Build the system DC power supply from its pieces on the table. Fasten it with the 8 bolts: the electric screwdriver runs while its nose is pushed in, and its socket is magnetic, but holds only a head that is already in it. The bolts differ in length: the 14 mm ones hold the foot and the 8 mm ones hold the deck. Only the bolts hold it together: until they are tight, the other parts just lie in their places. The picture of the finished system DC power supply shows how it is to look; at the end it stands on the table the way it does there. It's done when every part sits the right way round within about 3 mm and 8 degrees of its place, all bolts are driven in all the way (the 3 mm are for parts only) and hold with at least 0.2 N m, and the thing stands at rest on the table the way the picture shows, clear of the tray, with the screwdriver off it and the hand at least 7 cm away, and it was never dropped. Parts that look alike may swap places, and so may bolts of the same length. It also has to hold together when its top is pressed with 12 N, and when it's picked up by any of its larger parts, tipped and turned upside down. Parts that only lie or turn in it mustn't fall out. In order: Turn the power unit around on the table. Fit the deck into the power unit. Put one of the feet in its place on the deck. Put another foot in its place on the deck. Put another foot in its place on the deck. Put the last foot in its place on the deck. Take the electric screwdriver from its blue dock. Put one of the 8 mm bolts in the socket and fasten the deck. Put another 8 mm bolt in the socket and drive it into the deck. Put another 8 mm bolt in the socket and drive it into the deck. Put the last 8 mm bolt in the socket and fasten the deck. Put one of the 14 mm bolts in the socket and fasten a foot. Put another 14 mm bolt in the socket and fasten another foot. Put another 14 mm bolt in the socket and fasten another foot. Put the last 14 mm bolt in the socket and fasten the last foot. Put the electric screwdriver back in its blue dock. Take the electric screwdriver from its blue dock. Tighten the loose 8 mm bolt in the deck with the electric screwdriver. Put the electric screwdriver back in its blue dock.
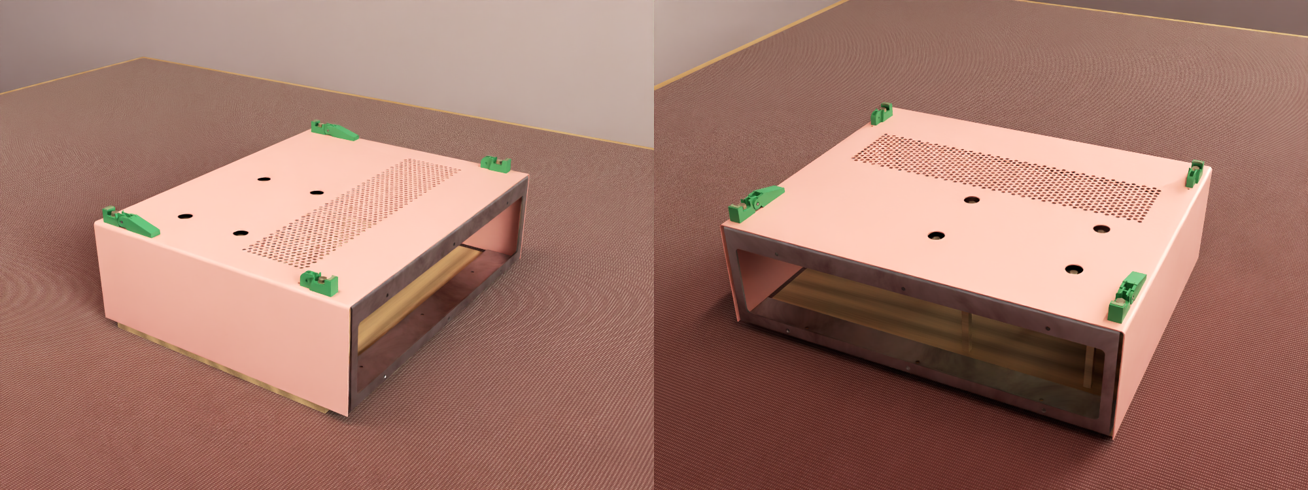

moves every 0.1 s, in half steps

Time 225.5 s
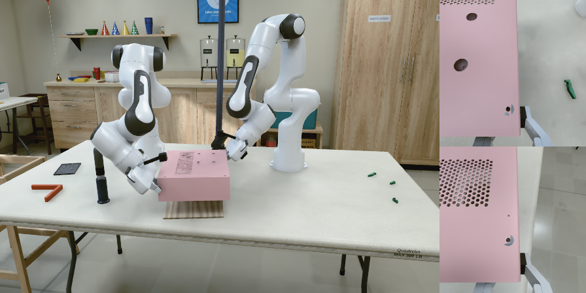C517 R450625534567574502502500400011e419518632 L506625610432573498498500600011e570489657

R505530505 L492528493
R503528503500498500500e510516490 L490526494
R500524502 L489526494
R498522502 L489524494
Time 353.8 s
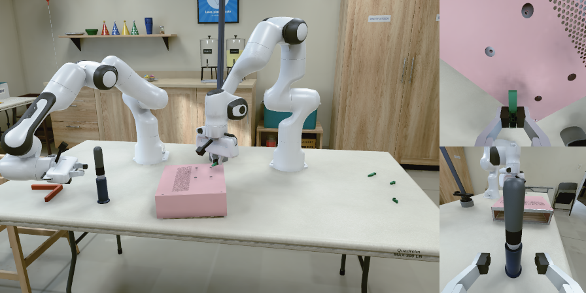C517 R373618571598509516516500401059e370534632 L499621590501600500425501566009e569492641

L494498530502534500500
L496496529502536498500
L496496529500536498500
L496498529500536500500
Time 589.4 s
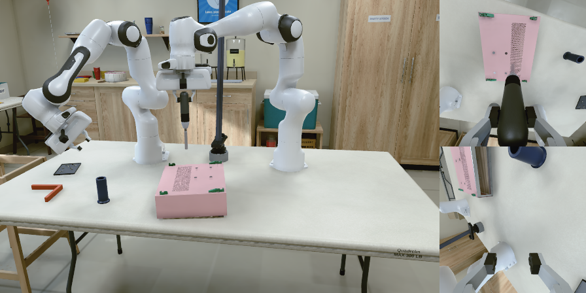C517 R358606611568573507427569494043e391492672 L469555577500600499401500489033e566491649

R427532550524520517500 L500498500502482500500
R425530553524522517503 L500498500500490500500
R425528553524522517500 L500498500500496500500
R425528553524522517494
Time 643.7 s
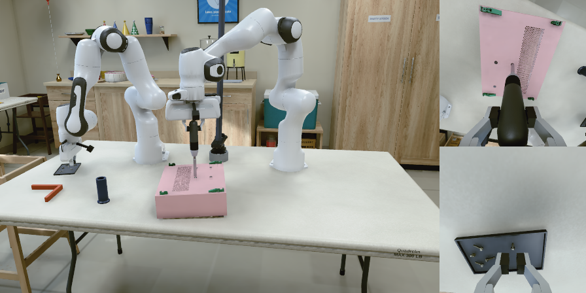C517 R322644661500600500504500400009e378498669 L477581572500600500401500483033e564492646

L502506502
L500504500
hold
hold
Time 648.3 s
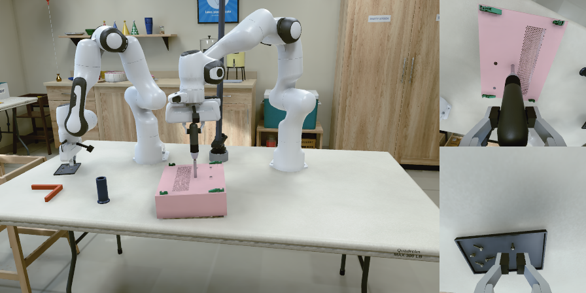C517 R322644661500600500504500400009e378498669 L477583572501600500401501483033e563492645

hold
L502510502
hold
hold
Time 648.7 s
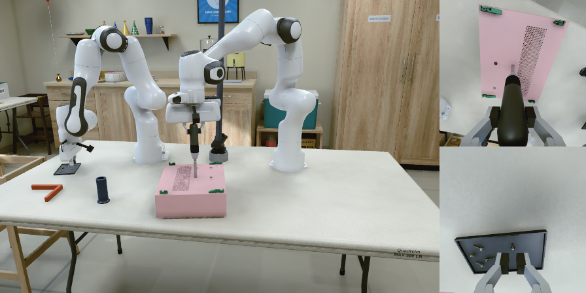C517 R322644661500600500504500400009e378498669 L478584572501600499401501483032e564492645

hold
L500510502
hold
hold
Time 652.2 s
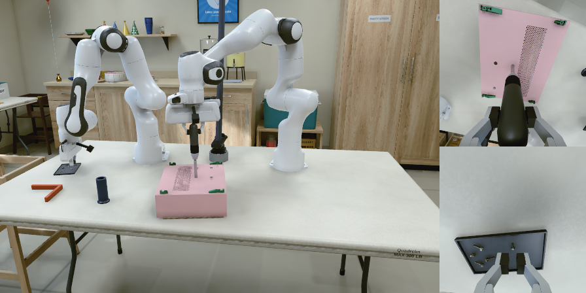C517 R322644661500600500504500400009e378498669 L477584572502600499401502483032e564492644

hold
hold
hold
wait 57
R500504500 L500510502
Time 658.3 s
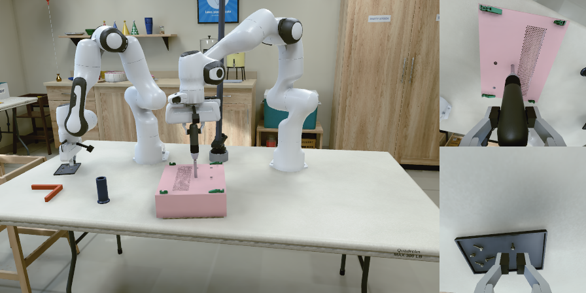C517 R322644661500600500504500400009e378498669 L477584572501600500401501483032e564492643

R500508500 L500502500
R498516500 L500492500
R498522498 L500484500
R500524498 L497472503
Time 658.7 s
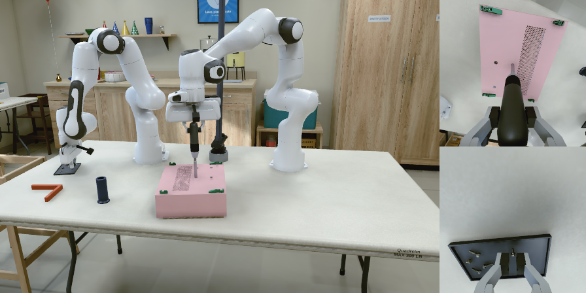C517 R322648661500600500504500400009e375500667 L478582572501600500401501483032e565492644

R500518498 L493450504
R500514500 L486436509
L477422515
R500504500 L471414518
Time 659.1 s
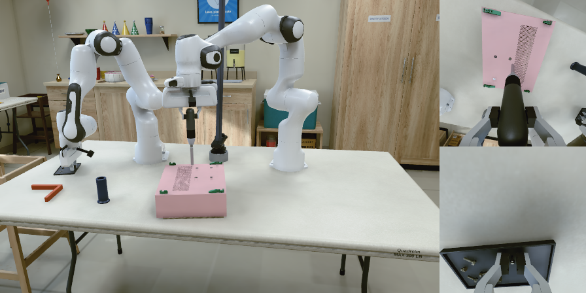C517 R322650660500600500504500400009e371502666 L474567574500600500401500483032e567491646

R500502500 L473416518
R502504500 L477432515
R500504500 L484454510
R500504500 L491476506
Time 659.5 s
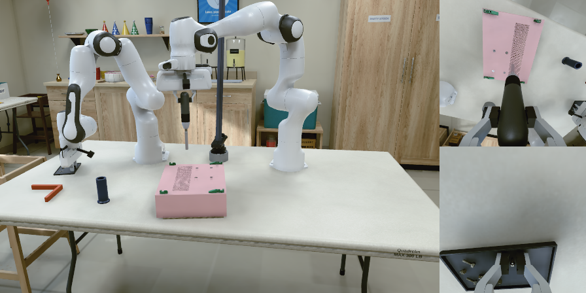C517 R322651661500600500503500400009e371503666 L470555577500600500401500483032e566491648

R500502500 L497490503
hold
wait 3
R500500500500500500491
hold
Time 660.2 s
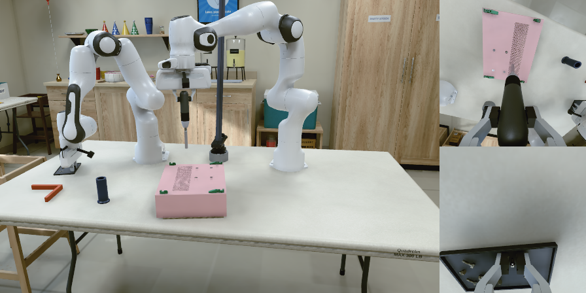C517 R322651661500600500504500400009e370503666 L469554577500600500401500483032e566491648

hold
hold
hold
hold
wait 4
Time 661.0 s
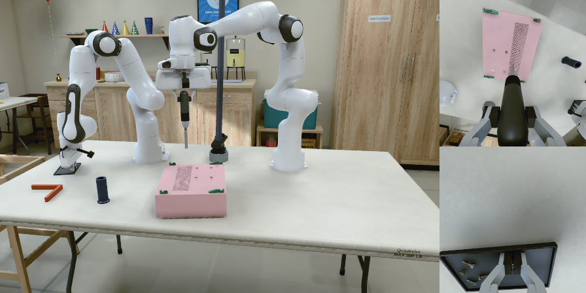C517 R322651660500600500504500400002e370503666 L469554577500600500401500483032e566491648

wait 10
R500492500
R500480500
R505470493502506498500
R513468485503516493500
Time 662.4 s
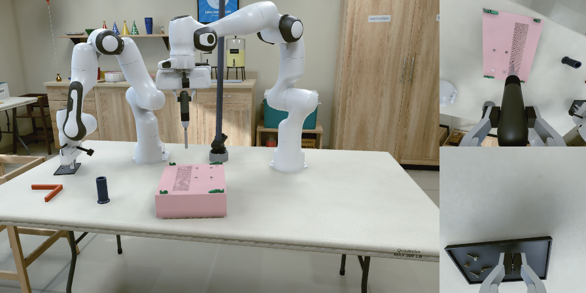C517 R322648660501600500502500400002e375500667 L469554577500600500401500483032e566491648

R523472475504524489500
R530478467503530487500 L500498500
R534484460505532487500
R536486457505532485500
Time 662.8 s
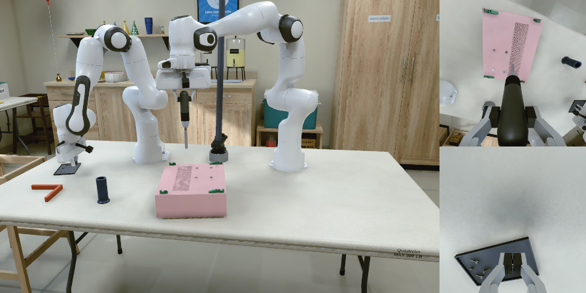C517 R328643653509600502480504402002e383497667 L469554577500600500401500483032e566491648

R537484455507532484500
R539480453507534486500
R543480452509534486500
R546482455509532486500
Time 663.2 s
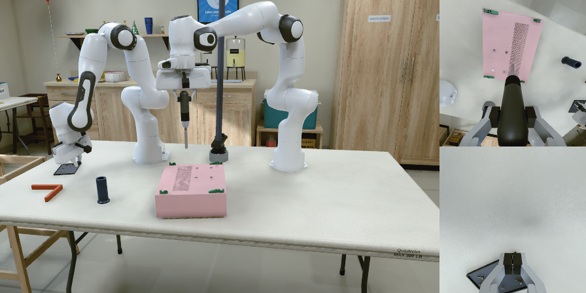C517 R336640644519598504459511409002e388494668 L469554577500600500401500483032e566491648

R549484453509532486500
R552484448510532488500
R555482449512532487500
R555482451513532485500
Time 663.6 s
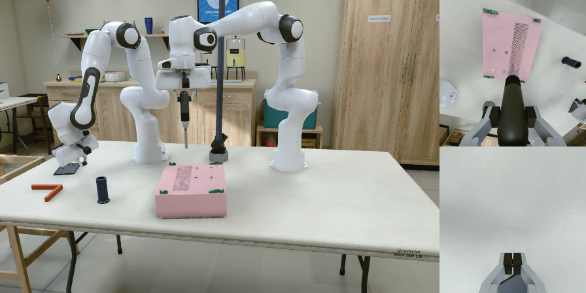C517 R348636633531595506438525426002e391493669 L469554577500600500401500483032e566491648

R557480453513530485500
R562482454514530487500
R562482454516530488500
R564484454515530486500
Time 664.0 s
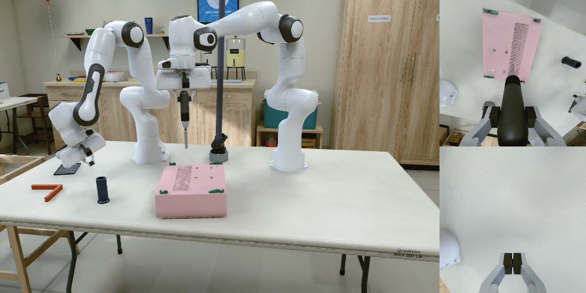C517 R361632623542591508425539446002e394493669 L469554577500600500401500483032e566491648

R566482455515530486500
R568480457518530488500
R570480456520528488500
R570480456520528488500
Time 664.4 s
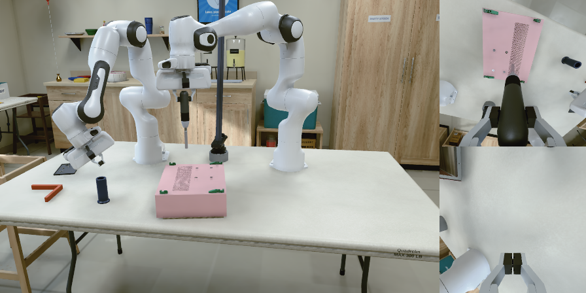C517 R376628613552585510420552471002e397492668 L469554577500600500401500483032e566491648

R571480458520528488500
R570482462520528488500
R568482465520526488500
R568484465522526487500
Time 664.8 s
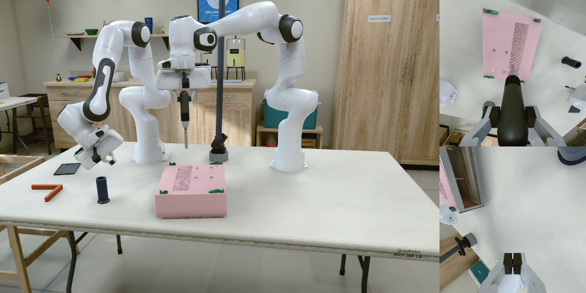C517 R389624606560579511421560494002e400493667 L469554577500600500401500483032e566491648

R569484467524526487500
R569484469524526489500
R567484469524524489500
R565486472524524489500
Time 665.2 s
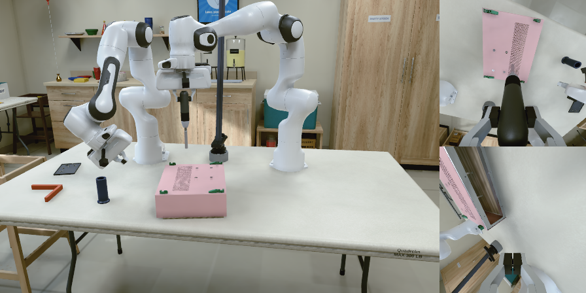C517 R405620599568572512427565521002e403493664 L469554577500600500401500483032e566491648

R564486474526524488500
R562484476526522488500
R560484477526520488500
R558484475527520490500e517506484
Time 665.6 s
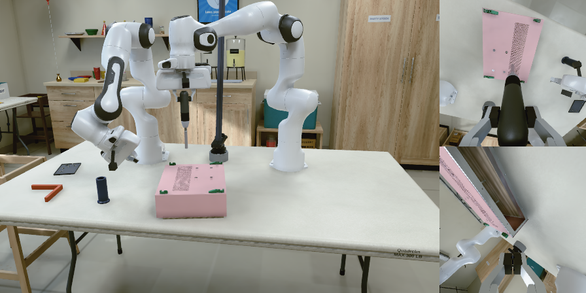C517 R420617592577562514440564549002e405494661 L469554577500600500401500483032e566491648

R557486478528520490500
R555486478528520490500
R551488479530520489500
R551486479530518489500
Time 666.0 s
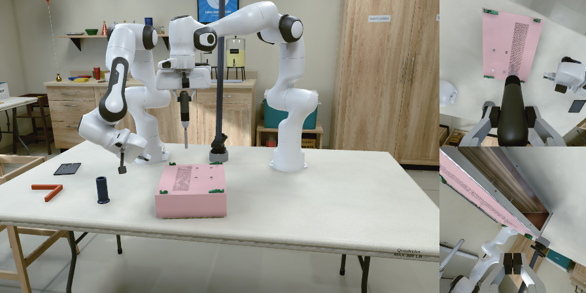C517 R431614588583554515452555568002e408496657 L469554577500600500401500483032e566491648

R549486479530518489500
R549486479530516489500
R547486480532514489500
R544484478532514489500
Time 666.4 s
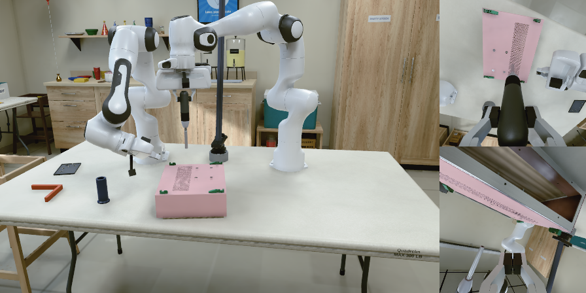C517 R443610583589543516466537587002e410498653 L469554577500600500401500483032e566491648

R543486481532514489500
R540488479531514491500
R539490479533512491500
R539490479532512489500
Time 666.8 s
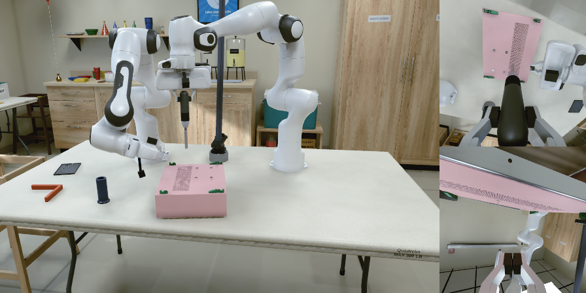C517 R452607578593533516477516596002e412501649 L469554577500600500401500483032e566491648

R538494486529510492500
R534496489521506493500
R540496495511504496500
R545496501
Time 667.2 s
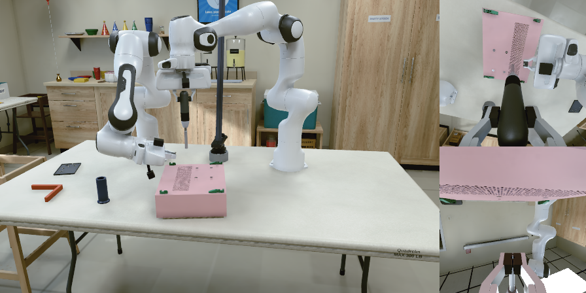C517 R459607576595526517483501598002e413503646 L469554577500600500401500483032e566491648

R544494505500500500500
R532496505
R518498506
R507500503
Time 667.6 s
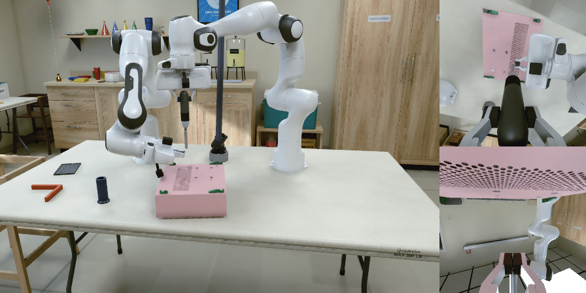C517 R468606577595525517483500599002e415502647 L469554577500600500401500483032e566491648

hold
hold
hold
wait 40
R504496501
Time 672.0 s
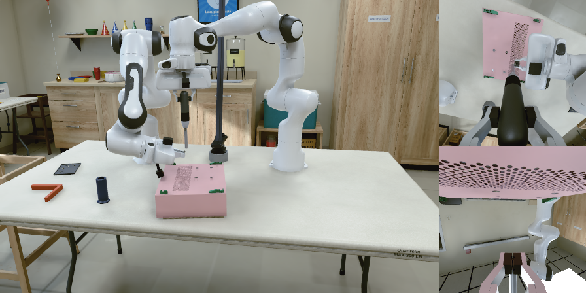C517 R468606577595525516483500599002e415502647 L469554577500600500401500483032e566491648

R511492502
R513490501
R506488501
R502486502
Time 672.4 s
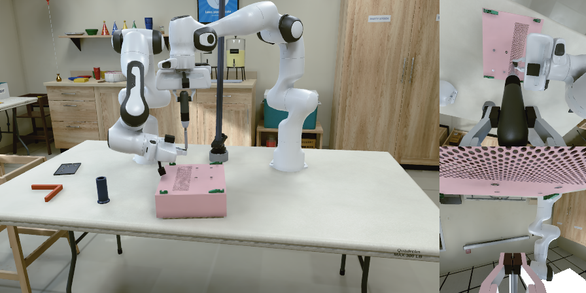C517 R469603577595525516483500599002e416502649 L469554577500600500401500483032e566491648

R502488502
R502486500
R500486498
R500486498
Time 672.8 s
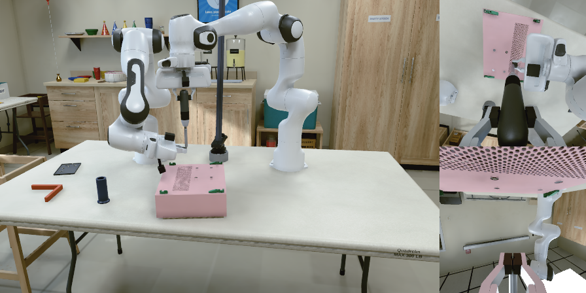C517 R470602577595526516483500599001e415500650 L469553577501600500401500483032e566491648

R500486500
R500488500
R500490500
R502494500
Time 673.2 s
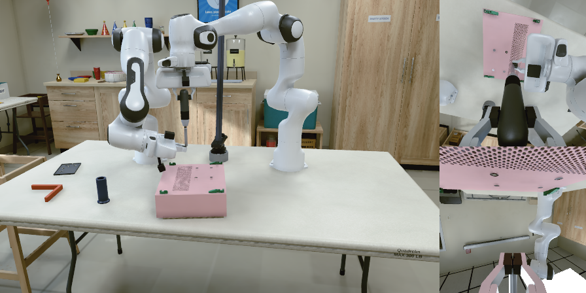C517 R469600577595526516483500599002e415500651 L469553577500600500401500483032e566491648

R502498500
R500504500
R500506500
R500508500
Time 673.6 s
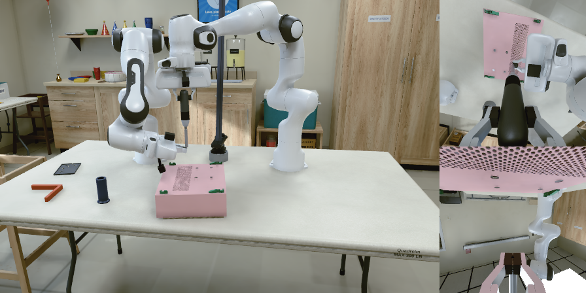C517 R470601577595525516483500599001e415500650 L469553577501600500401501483032e566491647

R500506502
hold
hold
R500500500
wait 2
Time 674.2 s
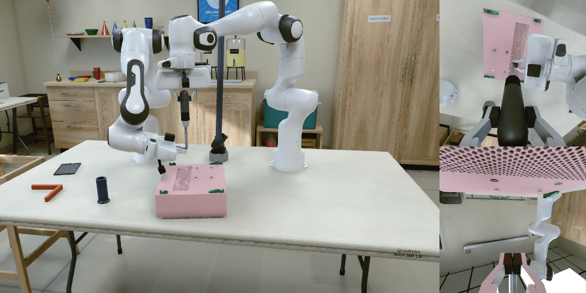C517 R470602577595525516483500599002e415501650 L469554577501600500401501483032e566491648

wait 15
R500500500500500500514
R500500500500500500510
hold
hold
hold
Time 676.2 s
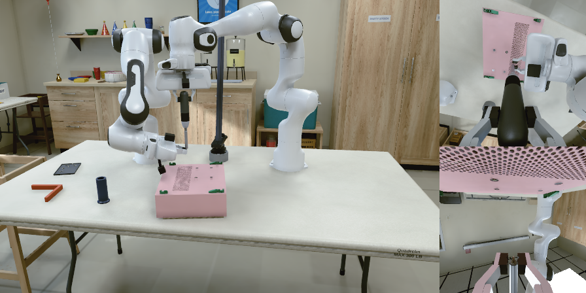C517 R470602577595525516483500599012e415501650 L469554577501600500401501483032e566491648

R492502500
R481502496
R462502494
R445504493
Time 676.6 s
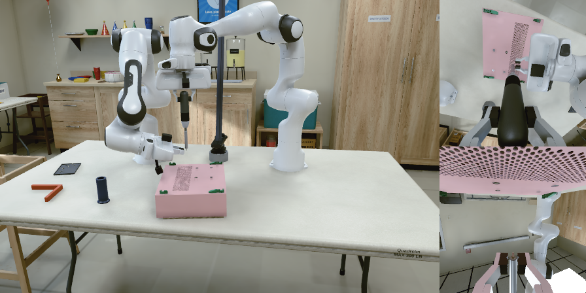C517 R466602577595525516483500599012e414501649 L469554577500600500401500483032e566491648

R433506494500500502500
R432508498501500506500
R424514510501502514500
R417520522501502524500
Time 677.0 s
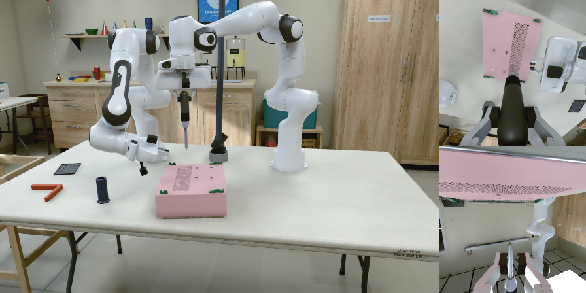C517 R450605577594530516484499599012e410501650 L469554577500600500401500483032e566491648

R410524530502502530500 L505502503
R408526530502502530500 L510506508
R405526533502502528500 L520514518
R406522537502502526500 L531526528
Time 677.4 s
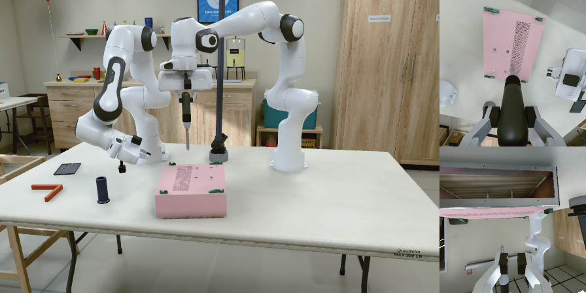C517 R430610584586549515486494599012e407497656 L472556579500600500401500483032e568490650

R406520537502504526500 L541536538
R405522535501504524503 L549544547
R403522533501502522500 L554546552
R403522535501502522500 L558546553
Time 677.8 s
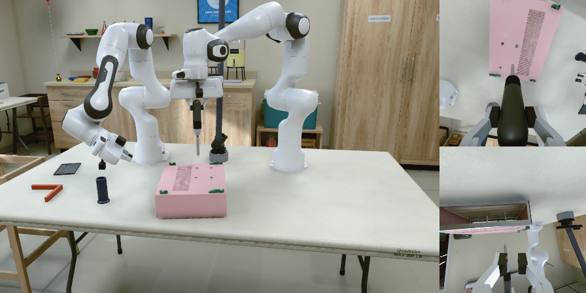C517 R410615591577563513490492599015e403495660 L482566589500600499401500483032e577488658

R405518535501502522496 L554544550
R407516534501502522500 L546542541
R410518538500504520500 L531536528
R408520540500504520506e491498508 L515530513
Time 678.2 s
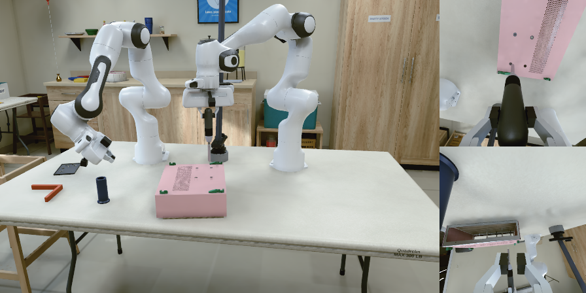C517 R390618599567574511494490599011e399494664 L491575597500600499401500483032e584487665

R407520545500504518515 L505524505
R408520548500502518500 L500520502
R409522550500502518500 L500510500
R411522552500504520494
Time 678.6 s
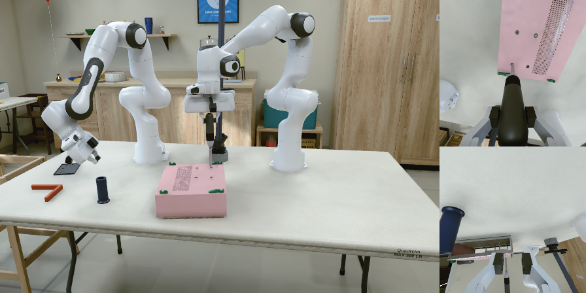C517 R370623609557582509498490600026e397494665 L492580598500600500401500483032e583487665

R413522553500504520500
R414520555500504518500 L500498500
R417520559500504518500
R419522560500504518500
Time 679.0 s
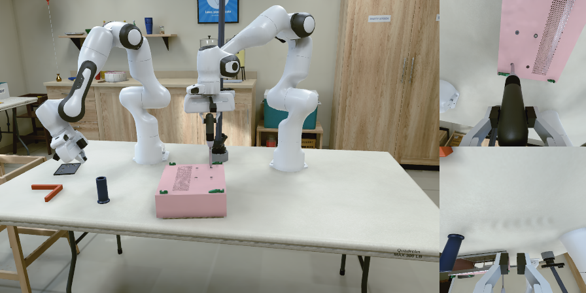C517 R351627621546589507503491600011e393494666 L492580598500600500401500483032e583487665

R421522562500504518500
R424522563500504520500
R426522567500504520500
R427524571498504521500
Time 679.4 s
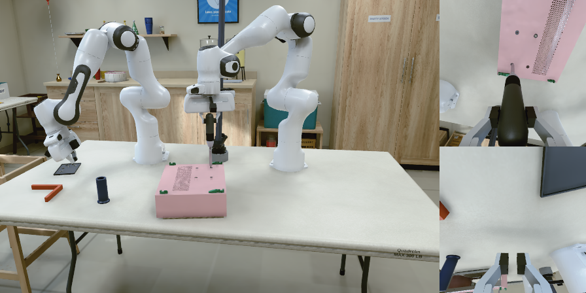C517 R335632635534594505507492599011e389495665 L492580598500600500401500483032e583487665

R430526572499506523500
R430528572499506523500
R432530572499506523500
R434532572497506525500
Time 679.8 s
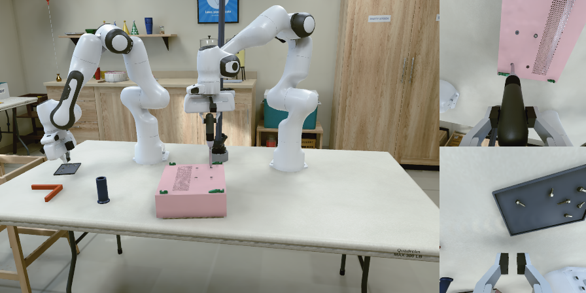C517 R321637649521598503511495599011e384498663 L492580598500600500401500483032e583487665

R443532566497506525500
R451530560497506525500
R463524545498504519500
R476516530499504513500
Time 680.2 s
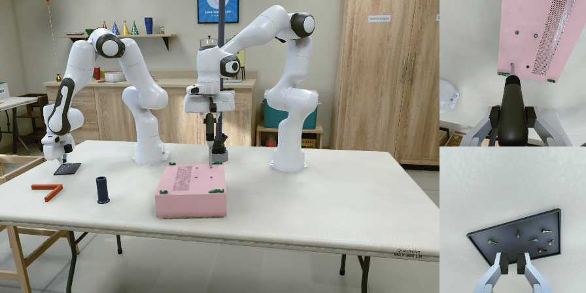C517 R310643662504600500516499599011e376502661 L492580598500600500401500483032e583487665

R488508513500502508500
R497504505
hold
hold
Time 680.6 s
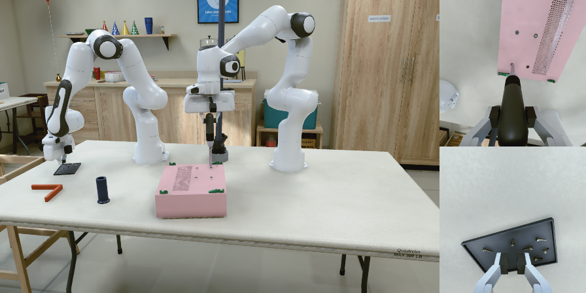C517 R307645665500600500517500599011e374503661 L492580598500600500401500483032e583487665

hold
hold
hold
hold
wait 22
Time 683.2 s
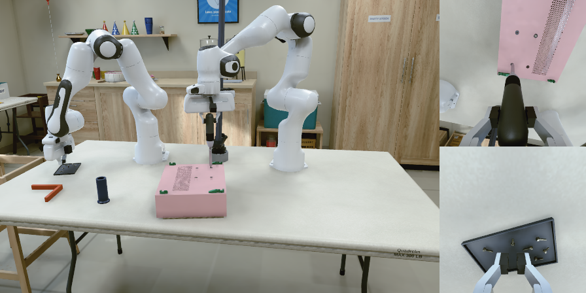C517 R307645665500600500517500599011e374503661 L492580598500600500401500483032e583487665

L500500500
L502504502
L504508501
L502506502
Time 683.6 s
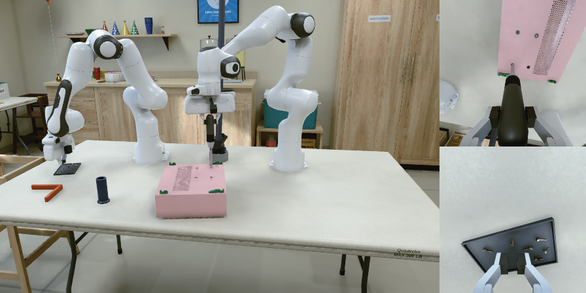C517 R307645665500600500517500599011e374503661 L492581598500600500401500483032e583487665

L502504500
L500504500
hold
L500502500
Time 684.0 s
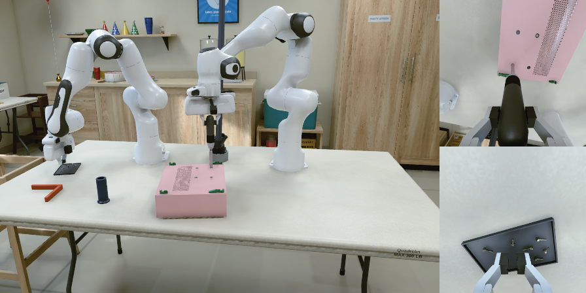C517 R307645665500600500517500599011e374503661 L492582598501600500401500483032e582487664

hold
hold
hold
hold
